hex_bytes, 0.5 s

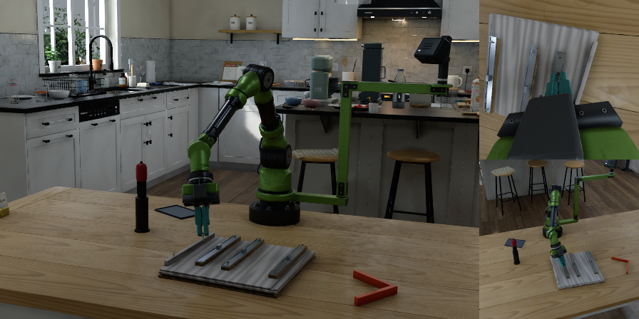R -88 475 1564, 8 88 -46, -100 9 0, 6. Camera 1327, 0 18 98, 100 -2 0

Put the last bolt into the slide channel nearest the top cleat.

90F81498A7AC8C8662FFB
